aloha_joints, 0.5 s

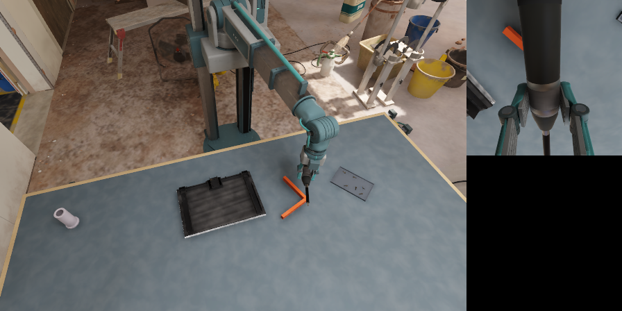R joints -8 85 123 122 -2 -83 32, 754 92 128, 4 -3 -100, 39 92 -1, 34. Torso joints 690. Base. Camera 1177 -277 909, -59 14 -79, 27 96 -3
[-0.144, 1.479, 0.123, 0.122, -0.040, -1.441, 0.554, 0.35, 0.690, 0.000, 0.000, 0.000]

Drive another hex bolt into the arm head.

[-0.022, 1.466, 0.067, 0.067, 0.053, -1.093, 0.949, 0.00, 0.690, 0.000, 0.000, 0.000]
